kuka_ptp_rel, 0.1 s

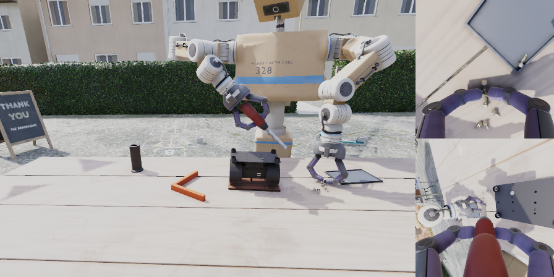R joints 92 27 -99 77 -45 31 -116, 472 -64 210, -3 70 -72, -7 -72 -70, 23, tips 0 -20 130, 0 19 130. L joints 85 5 -123 65 -57 8 37, 438 156 5, 0 0 -100, 45 90 0, 7, tips 0 13 130, 0 -11 129. Torso joints 508. Base. Camera 1184 -59 366, -93 -24 -28, -24 97 -2

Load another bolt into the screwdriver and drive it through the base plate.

R: PTP_REL {A1 0.00, A2 -0.07, A3 -0.03, A4 -0.14, A5 0.00, A6 0.07, A7 -0.03}
R: GRIP(7.7)
L: PTP_REL {A1 -0.44, A2 -0.20, A3 -0.16, A4 -0.58, A5 0.26, A6 -0.01, A7 -0.23}
L: GRIP(9.4)
